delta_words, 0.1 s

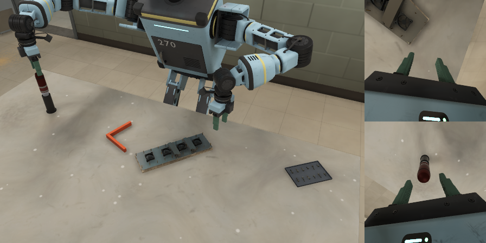R -646 686 1194, -1 100 0, 58 1 -81, 66. L 153 814 971, 0 100 0, 62 0 78, 54. Base. Camera 921, 0 64 77, 100 0 0

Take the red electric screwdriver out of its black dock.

R left 1 down 33 away 3 tipaway 0 L right 0 tipaway 0
